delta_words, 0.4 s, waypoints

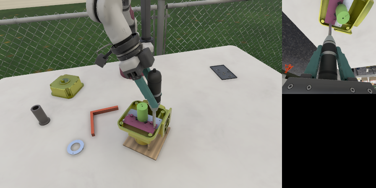R 29 291 319, 42 90 -12, 29 -1 96, 36. Camera 561, -2 65 76, 100 4 0

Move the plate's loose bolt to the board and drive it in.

R left 1 down 2 near 1 tipaway 0 close 36
